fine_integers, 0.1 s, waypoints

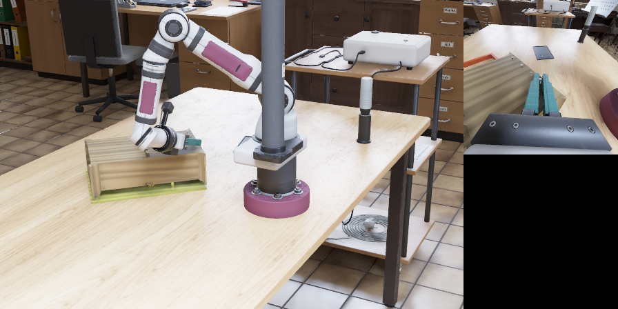R 269 -38 878, 0 -93 -36, -100 2 -4, 6. Camera -715 1460 1517, 47 -81 -35, -87 -49 -2
26905,-3838,87830,14460,-15071,10371,590

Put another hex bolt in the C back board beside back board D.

26905,-3838,87630,14269,-14910,10562,23
